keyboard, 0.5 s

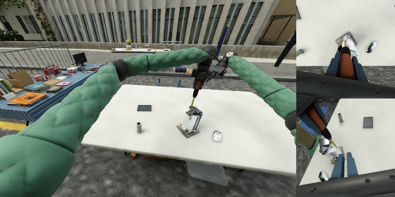R 435 307 693, -68 70 -21, -29 1 96, 8. L 329 313 591, 0 100 0, 93 0 -37, 29. Base. Camera 678, 0 56 83, 100 1 0

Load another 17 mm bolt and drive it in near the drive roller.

L> f7 s1 x29
